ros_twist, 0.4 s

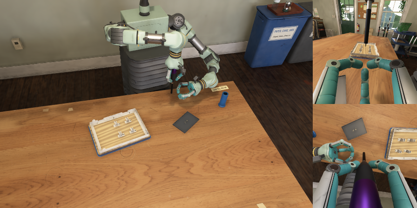R 508 6 300, 1 -3 -100, -40 -92 2, 24, tips 0 -22 145, 17 8 144, -17 8 144. L 502 57 149, 14 -99 -9, -81 -17 56, 11, tips 0 13 133, 12 -7 133, -12 -7 132. Base. Camera 1419 -430 1165, -64 24 -73, 34 94 2

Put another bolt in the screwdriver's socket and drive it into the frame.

right_twist: {linear: {x: 0.090, y: -0.167, z: -0.069}, angular: {x: 0.03, y: 0.00, z: -1.26}}
right_gripper: {position: 0.009}
right_thumb: {thumb_x: 0.000, thumb_y: 0.000, thumb_z: 0.000}
right_index: {index_x: 0.000, index_y: 0.000, index_z: 0.000}
right_middle: {middle_x: 0.000, middle_y: 0.000, middle_z: 0.000}
left_twist: {linear: {x: 0.033, y: 0.005, z: -0.022}, angular: {x: 0.23, y: 1.25, z: 0.28}}
left_gripper: {position: 0.011}
left_thumb: {thumb_x: 0.000, thumb_y: 0.000, thumb_z: 0.000}
left_index: {index_x: 0.000, index_y: 0.000, index_z: 0.000}
left_middle: {middle_x: 0.000, middle_y: 0.000, middle_z: 0.000}
cmd_vel: {linear: {x: 0.000, y: 0.000}, angular: {z: 0.000}}
